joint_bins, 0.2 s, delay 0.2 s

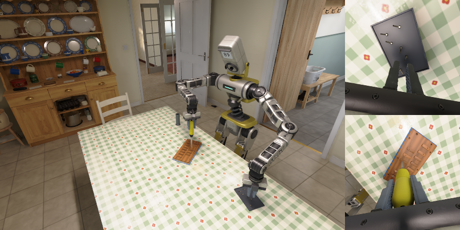R joints 88 15 -89 88 -92 90 -1, 445 -10 231, 0 0 -100, 96 -27 0, 32. L joints 43 62 -54 64 -104 75 -143, 437 508 58, 0 -2 -100, -65 76 -1, 15. Torso joints 456. Base. Camera 1137 885 936, -46 -76 -47, -84 54 -5

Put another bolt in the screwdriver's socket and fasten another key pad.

128 128 128 128 128 128 128 0 127 128 128 127 128 127 128 35 128 128 128 128
